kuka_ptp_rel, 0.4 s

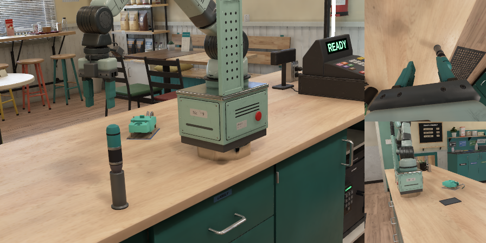R joints -75 36 20 91 -16 54 -12, 19 499 278, 3 2 -100, -92 -39 -3, 56. Camera -1038 1251 552, 68 -69 -26, -72 -69 -5

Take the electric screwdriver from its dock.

PTP_REL {A1 -6.07, A2 6.42, A3 1.84, A4 -5.53, A5 -1.42, A6 0.81, A7 0.77}
